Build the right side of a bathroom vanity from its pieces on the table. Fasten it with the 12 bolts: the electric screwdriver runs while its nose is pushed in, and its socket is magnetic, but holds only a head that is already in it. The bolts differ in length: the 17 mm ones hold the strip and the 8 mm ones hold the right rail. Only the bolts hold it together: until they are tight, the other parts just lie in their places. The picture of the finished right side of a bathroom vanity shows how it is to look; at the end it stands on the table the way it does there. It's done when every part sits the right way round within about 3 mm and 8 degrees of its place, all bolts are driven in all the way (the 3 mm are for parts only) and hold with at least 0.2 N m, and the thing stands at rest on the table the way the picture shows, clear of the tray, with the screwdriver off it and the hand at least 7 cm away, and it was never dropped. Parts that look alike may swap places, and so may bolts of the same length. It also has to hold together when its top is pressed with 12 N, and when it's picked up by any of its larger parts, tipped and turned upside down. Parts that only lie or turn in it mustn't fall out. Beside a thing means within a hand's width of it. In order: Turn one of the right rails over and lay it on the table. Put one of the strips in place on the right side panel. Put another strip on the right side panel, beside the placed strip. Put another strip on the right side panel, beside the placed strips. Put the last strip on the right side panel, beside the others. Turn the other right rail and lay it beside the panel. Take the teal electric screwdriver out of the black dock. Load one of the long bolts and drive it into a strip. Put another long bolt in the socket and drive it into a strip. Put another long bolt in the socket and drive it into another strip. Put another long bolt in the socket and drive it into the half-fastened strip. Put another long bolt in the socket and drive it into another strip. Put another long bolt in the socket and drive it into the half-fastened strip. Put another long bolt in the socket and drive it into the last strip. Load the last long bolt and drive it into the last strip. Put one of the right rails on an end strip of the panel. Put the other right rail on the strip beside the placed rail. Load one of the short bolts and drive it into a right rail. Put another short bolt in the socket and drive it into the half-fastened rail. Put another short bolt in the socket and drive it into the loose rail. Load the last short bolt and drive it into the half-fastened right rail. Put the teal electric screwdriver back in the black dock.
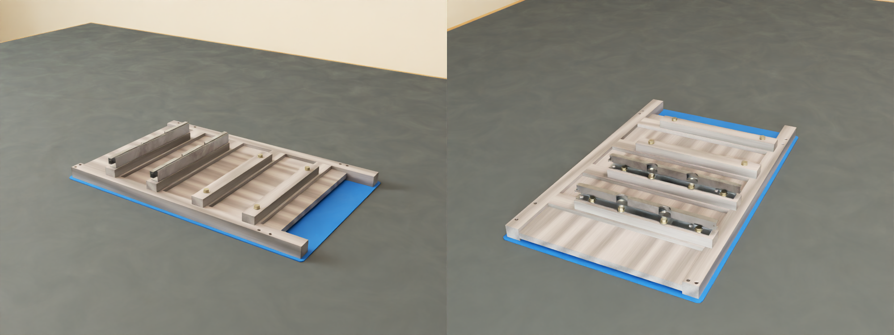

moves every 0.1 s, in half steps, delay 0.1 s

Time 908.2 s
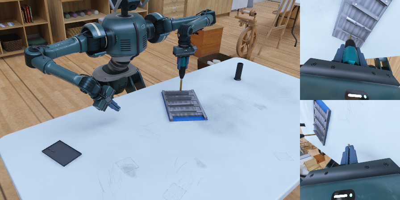C530 R466682536556576535462560430002e369623549 L547660613501600499405500469033e589604675

R547498532484474477500
R546500533483476475500
R546500533483476475500 L500504500500498500500
R546496530481476476500 L498500501500492500500
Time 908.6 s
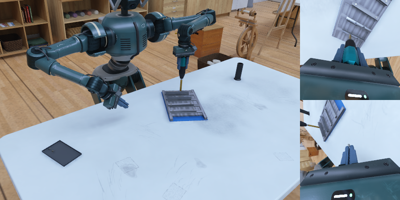C530 R476682543562570537487555417002e373623546 L547660613501600499405500469033e589603675

R549496531481476476500e525500480 L498498501500492500500
R549498531481478476500
R547498532479478477500 L501500502
R545500536478478476500
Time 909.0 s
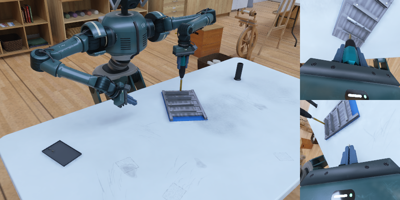C530 R486681550566564538511543410002e378623542 L547659613501600499406501466033e589603675

R547500535478480476500
R546502533480480475500e531510481
R545502531478480476500 L500502500
R545502531478480476500
